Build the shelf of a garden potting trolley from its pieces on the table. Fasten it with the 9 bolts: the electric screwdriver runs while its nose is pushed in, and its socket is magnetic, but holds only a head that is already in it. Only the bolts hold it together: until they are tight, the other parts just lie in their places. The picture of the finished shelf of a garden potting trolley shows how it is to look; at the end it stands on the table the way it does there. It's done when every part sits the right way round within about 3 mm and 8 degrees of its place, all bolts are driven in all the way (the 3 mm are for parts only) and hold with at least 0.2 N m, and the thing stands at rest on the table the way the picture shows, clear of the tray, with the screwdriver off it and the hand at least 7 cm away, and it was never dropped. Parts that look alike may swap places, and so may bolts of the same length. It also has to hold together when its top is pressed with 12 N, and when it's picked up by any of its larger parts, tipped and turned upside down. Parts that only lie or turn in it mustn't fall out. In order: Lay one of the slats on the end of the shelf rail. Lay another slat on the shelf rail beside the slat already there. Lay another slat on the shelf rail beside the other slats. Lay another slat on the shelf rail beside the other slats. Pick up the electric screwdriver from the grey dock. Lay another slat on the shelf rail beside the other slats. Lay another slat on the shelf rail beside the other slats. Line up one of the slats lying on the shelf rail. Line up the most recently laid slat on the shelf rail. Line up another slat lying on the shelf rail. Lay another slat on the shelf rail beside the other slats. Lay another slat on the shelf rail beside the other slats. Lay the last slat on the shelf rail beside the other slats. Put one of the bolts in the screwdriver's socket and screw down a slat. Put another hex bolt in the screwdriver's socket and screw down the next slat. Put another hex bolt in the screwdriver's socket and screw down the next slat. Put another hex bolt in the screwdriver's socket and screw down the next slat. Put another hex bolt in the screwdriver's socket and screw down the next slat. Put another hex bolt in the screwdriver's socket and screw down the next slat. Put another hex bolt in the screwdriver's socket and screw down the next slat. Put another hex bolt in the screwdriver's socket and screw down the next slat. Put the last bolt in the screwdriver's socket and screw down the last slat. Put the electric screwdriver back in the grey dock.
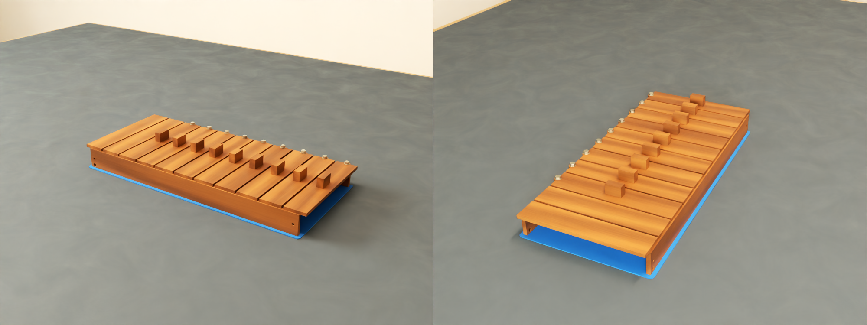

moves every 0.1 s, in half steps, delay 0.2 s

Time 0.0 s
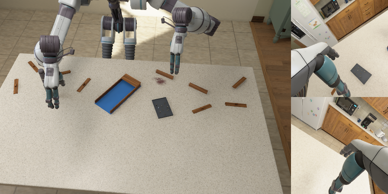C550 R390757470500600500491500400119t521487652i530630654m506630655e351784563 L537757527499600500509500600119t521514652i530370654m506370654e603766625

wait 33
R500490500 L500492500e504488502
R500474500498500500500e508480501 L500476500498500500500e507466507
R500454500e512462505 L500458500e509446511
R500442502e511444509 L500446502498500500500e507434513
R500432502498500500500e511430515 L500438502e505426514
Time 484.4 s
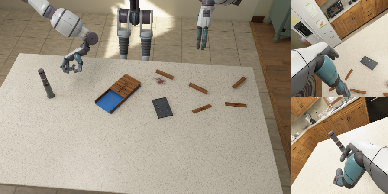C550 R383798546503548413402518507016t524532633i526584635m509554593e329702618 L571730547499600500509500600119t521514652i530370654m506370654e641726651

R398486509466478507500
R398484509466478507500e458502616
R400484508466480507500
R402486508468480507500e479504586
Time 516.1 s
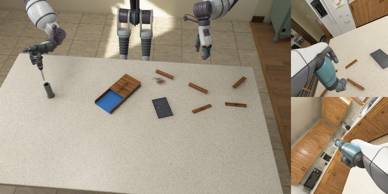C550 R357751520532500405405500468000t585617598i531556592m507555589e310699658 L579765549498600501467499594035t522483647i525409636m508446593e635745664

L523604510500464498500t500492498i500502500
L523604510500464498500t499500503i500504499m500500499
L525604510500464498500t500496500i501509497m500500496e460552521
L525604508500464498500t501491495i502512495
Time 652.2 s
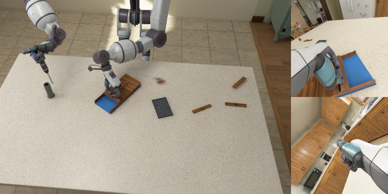C550 R357752520532500405405500468000t571623596i533557570m507545570e310698658 L446830529489597480419503558001t525456634i527426635m509445578e517795629

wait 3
L500496500
L500494502498498502500
L502496504491498509500
L503500506485498513500i501506497
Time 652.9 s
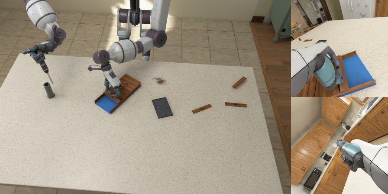C550 R357752520532500405405500468000t571623596i533557570m507545570e310698658 L446830529489597480419503558001t524456634i527426635m509445578e517795628

L504500506483498515500t501495497
L504500504485498515500
L502502504489498513500
L500504502493498509500
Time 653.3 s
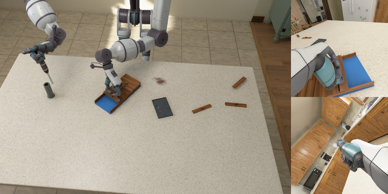C550 R357752520532500405405500468000t571623596i533557570m507545570e310698658 L446830529481594471418501557001t524456634i527426635m509445578e521798633

hold
L502500500
hold
hold
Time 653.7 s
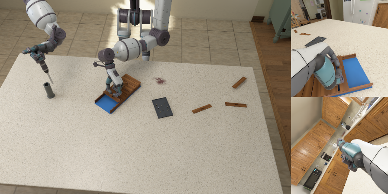C550 R357752520532500405405500468000t571623596i533557570m507545570e310698658 L446830529476591465417499556001t524456634i527426635m509445578e523799637

hold
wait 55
Lt502494497
hold
hold
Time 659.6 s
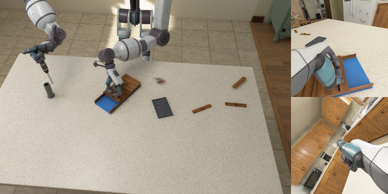C550 R357752520532500405405500468000t571623596i533557570m507545570e310698658 L446830529476591465417499555001t524456634i527426635m509445578e523799637

hold
hold
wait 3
Lt500494497
hold
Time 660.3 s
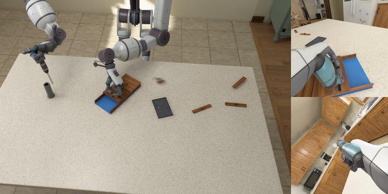C550 R357752520532500405405500468000t571623596i533557570m507545570e310698658 L446830529476591465417499555001t525456634i527426635m509445578e523799637

hold
hold
hold
hold
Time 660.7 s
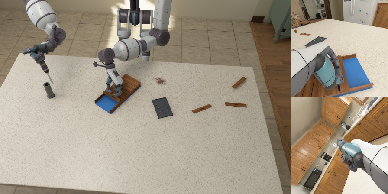C550 R357752520532500405405500468000t571623596i533557570m507545570e310698658 L446830529476591465417499555001t524456634i527426635m509445578e523799637

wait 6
L500500500502502498500
L500502500503504494500
L500504498503502494500
L500506498
L500506500
L500506502e506500496
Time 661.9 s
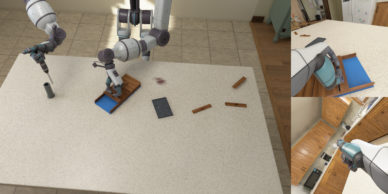C550 R357751520532500405405500468000t571623596i533557570m507545570e310698658 L446831529478592468418500557001t524456634i527426635m509445578e523799636

L500504500
hold
hold
hold
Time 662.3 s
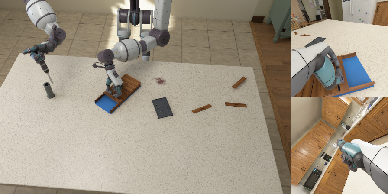C550 R357752521532500405405500468000t571623596i533557570m507545570e310698658 L446832529478592467418500557001t524456633i527426635m509445578e523799635

hold
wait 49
L500500500
L500498500
L502496500
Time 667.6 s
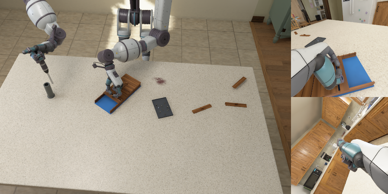C550 R357751520532500405405500468000t571623596i533557570m507545570e310698658 L446832529478592468418500557001t524456633i527426635m509445578e523799635

hold
L502500500t501494498
L500502500
L500504500
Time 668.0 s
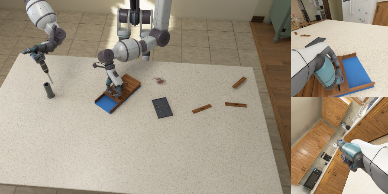C550 R357751520532500405405500468000t571623596i533557570m507545570e310698658 L446831529478592468418500557001t524456633i527426635m509445578e524799635

L500504500
hold
hold
hold
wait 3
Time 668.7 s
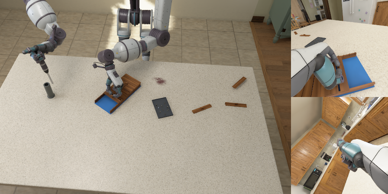C550 R357751520532500405405500468000t571623596i533557570m507545570e310698658 L446832529478592468418500557001t524456634i527426635m509445578e524799635

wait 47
L500500500
L500498500500498500500
L500498500500496500500
L500500502500496500500
L500502502
L500504500500498500500
hold
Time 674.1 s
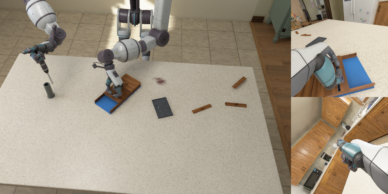C550 R357751520532500405405500468000t571623596i533557570m507545570e310698658 L446831529479592467416500555001t524456634i527426635m509445578e523799635

hold
hold
hold
hold
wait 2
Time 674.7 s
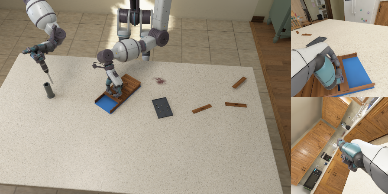C550 R357751521532500405405500468000t571623596i533557570m507545570e310698658 L446832529479592467416500554001t525456634i527426635m509445578e522799635

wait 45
Lt501496498i501504498
Lt500499499i500501499
Lt500501500i500499500
hold
Lt500501500i500498500
Lt500502500
Lt500505500i499496500m500500502
Lt500508500i499494500m500501507
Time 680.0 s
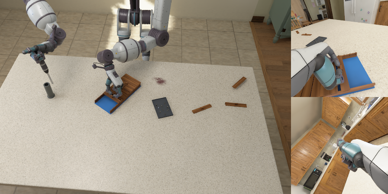C550 R357751520532500405405500468000t571623596i533557570m507545570e310698658 L446832529479592467416500554002t524457633i527424635m509445578e522799635

Lt500509501i499492500m500502509
Li499495500m500501509
Lt500503500m500500507
Lm500499505
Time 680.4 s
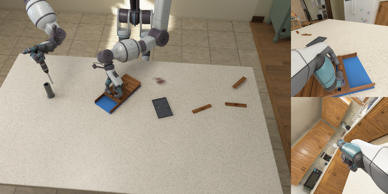C550 R357751520532500405405500468000t571623596i533557570m507545570e310698658 L446832529479592467416500554014t524466634i526417635m509446586e522799635

hold
L500494502
L502484502m500500501
L505474508
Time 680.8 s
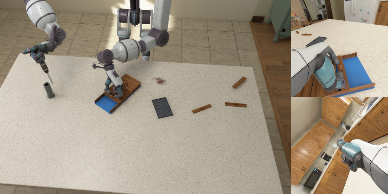C550 R357751520532500405405500468000t571623596i533557570m507545570e310698658 L446832529479592467416500554016t524467634i525416635m509446592e522799635

L507470511
L509472513
L509478509
hold
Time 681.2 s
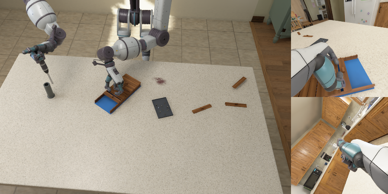C550 R357751520532500405405500468000t571623596i533557570m507545570e310698658 L447826531479592467416500554016t524468634i525416635m509446593e523799636

hold
L500500500
hold
hold
hold
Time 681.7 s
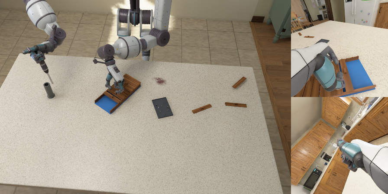C550 R356752520532500405405500468000t571623596i533557570m507545570e310698658 L448824532479592467416500554016t524468634i525416635m509446593e523799636

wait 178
L500500502502500500500
L502504502504502500500
L504508504508504501500e508498495
L507518509518506504500
L509524511527510508500
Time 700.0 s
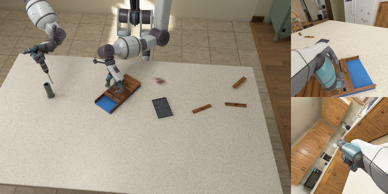C550 R356752520532500405405500468000t571623596i533557570m507545570e310698658 L448824532479593468416500555016t524468634i525416635m509446593e523799636

L509530513529512508500
L507528511525510506500
L502526506516506505500
L498524502
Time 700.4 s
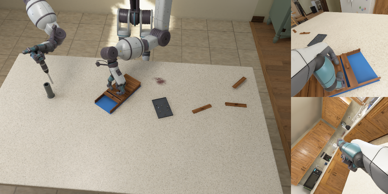C550 R357752520532500405405500468000t571623596i533557570m507545570e310698658 L450830535473595486420486559016t524468634i525416635m509446593e525799636

L496522502
L494524502t500498500i500499502e502500498
Lt500495499i500502502
L494522502504502502500t500495500
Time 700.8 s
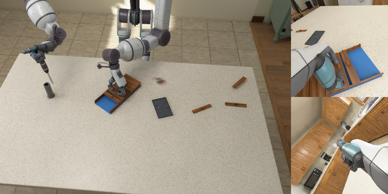C550 R357751521532500405405500468000t571623596i533557570m507545570e310698657 L450832536472596492422482560016t524468634i526417633m509446593e524799636

hold
Lt500498500i500502503
hold
Lt500499500
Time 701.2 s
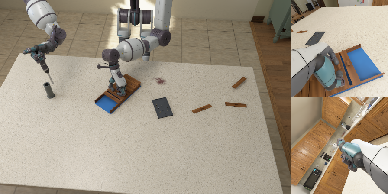C550 R357752521532500405405500468000t571623596i533557570m507545570e310698657 L450833536473596492422483560010t524462633i526419633m509446593e525799635

Lt500498500i500502502
Li500502502
Lt500497500
Li500502502
Lt500497500i499497502
Lt500497500
hold
Lt499497500i499497503
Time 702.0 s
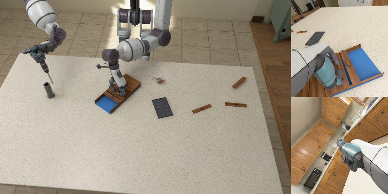C550 R357751521532500405405500468000t571623596i533557570m507545570e310698657 L450833536473596492422483560005t525458633i526420633m509446593e525799635

hold
Lt500497500
Lt500502499i499497502
Lt501500499i500499502m500500499
Lt501498498i500501501m500501496
Lt501496498i500502501
Li500502501m500500496
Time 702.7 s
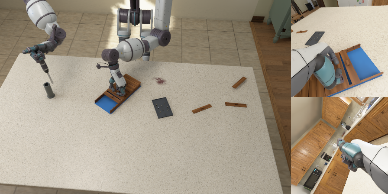C550 R357751521532500405405500468000t571623596i533557570m507545570e310698658 L450833536473596492422483560003t524456633i526419633m509446592e525799635

L494520502506500503500m500500496
L492518501m500500496
L490518501506498503500m500500496
L490516501m500500496
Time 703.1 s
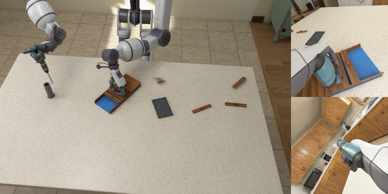C550 R357751521532500405405500468000t571623596i533557570m507545570e310698658 L450833536473596492422483560001t524454632i526419633m509446587e525799635

L490516501m500500496
L490512501502500502500m500500496
L488508501500500498500m500499497
L490502501498502496500
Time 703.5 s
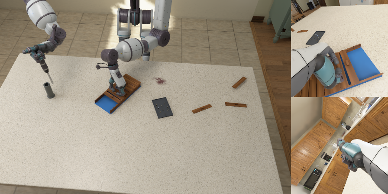C550 R357751521532500405405500468000t571623596i533557570m507545570e310698658 L449832536474596493421483559001t525454632i526419633m509446582e523798634

L494496503496502494500m500498499
L498492502493500491500t500498499i500503499m500499499
L498488502493500491500
L498490504493500491500t500498500i500503500
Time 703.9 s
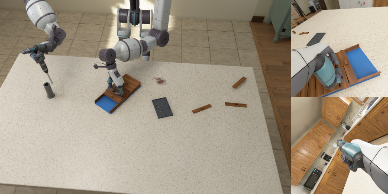C550 R356751520532500405405500468000t571623596i533557570m507545570e310698658 L448832536478597490421488560001t525453631i526420634m509444579e522798634

L500492502493500491500i500502500
L500496500493500493500t500498500
L502498498496498494500t500497499i500503499
L506502497496498494500
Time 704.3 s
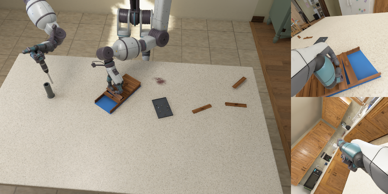C550 R357751520532500405405500468000t571623596i533557570m507545570e310698658 L448829536485598484420497560000t525453632i526421634m509444579e522798633

L506506497496498496500
L508510497498498496500t500497499
L506510497498496498500
L504506498i501504499
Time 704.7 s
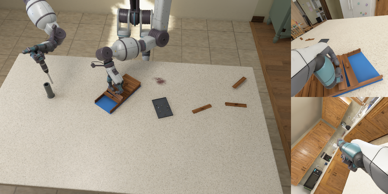C550 R357751520532500405405500468000t571623596i533557570m507545570e310698658 L449829535488597481419502559000t524453632i526421634m509444579e522797632

Li501504498
hold
Lt501496499
hold
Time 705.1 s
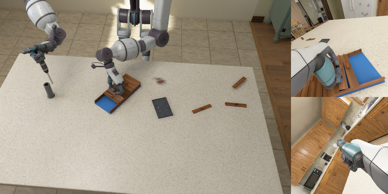C550 R356751520532500405405500468000t571623596i533557570m507545570e310698658 L450830534489597480418503557000t524452632i526421635m509444579e522797632

hold
hold
hold
hold
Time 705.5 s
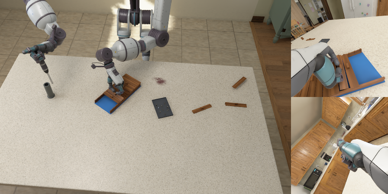C550 R357751520532500405405500468000t571623596i533557570m507545570e310698658 L450830534489597480418503557000t525452633i526422634m509444579e522797632

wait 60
Lt501496498
hold
hold
hold
hold
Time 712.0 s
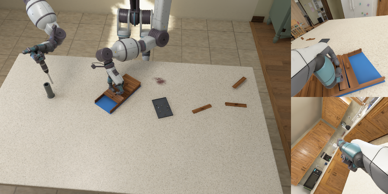C550 R357752520532500405405500468000t571623596i533557570m507545570e310698658 L450830534489597480418503557000t525452633i526422634m509444579e522797632

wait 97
Lt502496498
hold
hold
hold
hold
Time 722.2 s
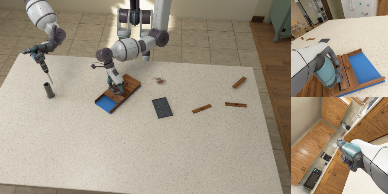C550 R357752520532500405405500468000t571623596i533557570m507545570e310698658 L450830534489597480418503557000t526453633i527422634m509444579e522797632

hold
hold
hold
Lt500496498
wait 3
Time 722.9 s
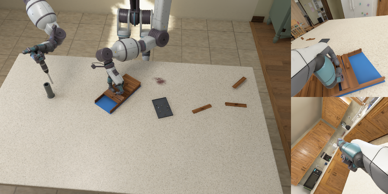C550 R357752520532500405405500468000t571623596i533557570m507545570e310698658 L450830534489597480418503557000t526453633i527422634m509444579e522797632

hold
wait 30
Lt500496498
hold
hold
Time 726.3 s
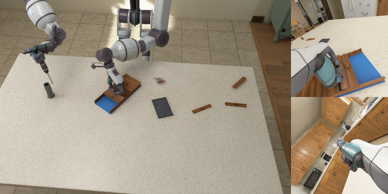C550 R357752520532500405405500468000t571623596i533557570m507545570e310698658 L450830534489597480418503557000t526453633i527422634m509444579e522797632

hold
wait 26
L500496500
L500492502498500502500
L500492504491500511500
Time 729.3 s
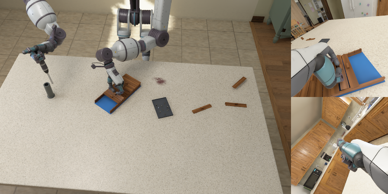C550 R357752520532500405405500468000t571623596i533557570m507545570e310698658 L450830534489597480418503557000t525452633i527422634m509444579e522797632

L503498506484500519500e532514527
L505500508482498524500
L503500508482498524500
L501500506484500519500
